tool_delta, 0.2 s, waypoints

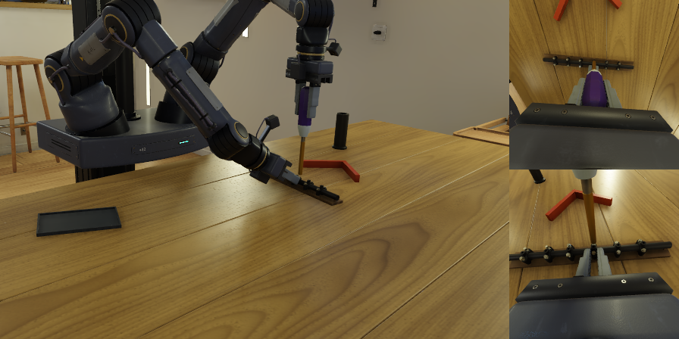R 108 373 1130, 68 53 51, 60 0 -80, 11. L 130 211 1145, -1 100 0, 60 1 -80, 31. Base. Camera 397, 1 30 95, 100 -5 0

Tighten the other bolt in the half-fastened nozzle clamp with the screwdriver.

R500500500500499500514 L500499491500500500469 B500500500
